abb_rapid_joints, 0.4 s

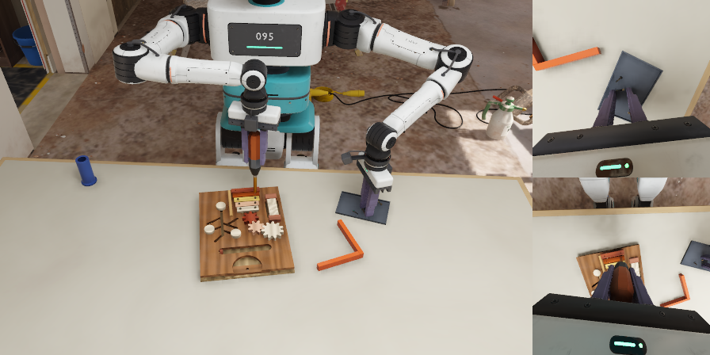R joints 96 17 -93 108 -85 87 -79, 363 -14 168, 0 -1 -100, 17 99 -1, 34. L joints 80 66 -105 113 -104 70 -22, 386 315 15, 0 0 -100, -95 -31 0, 26. Torso joints 349. Base. Camera 1364 76 975, -75 -4 -66, -6 100 0
T_ROB_R: MoveAbsJ [95.6,16.8,-93.2,108.4,-85.4,87.1,-78.9], vmax, fine, tool0;
T_ROB_R: g_MoveTo 33.5;
T_ROB_L: MoveAbsJ [79.8,66.0,-104.8,112.7,-103.8,69.7,-22.4], vmax, fine, tool0;
T_ROB_L: g_MoveTo 25.5;
Set_torso [348.9];
Set_base [0.0,0.0,0.0];

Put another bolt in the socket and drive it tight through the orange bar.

T_ROB_R: MoveAbsJ [95.2,16.9,-93.4,108.4,-85.8,86.7,-79.0], vmax, fine, tool0;
T_ROB_R: g_MoveTo 23.5;
T_ROB_L: MoveAbsJ [80.8,66.2,-104.3,113.2,-102.8,71.0,-31.1], vmax, fine, tool0;
T_ROB_L: g_MoveTo 19.5;
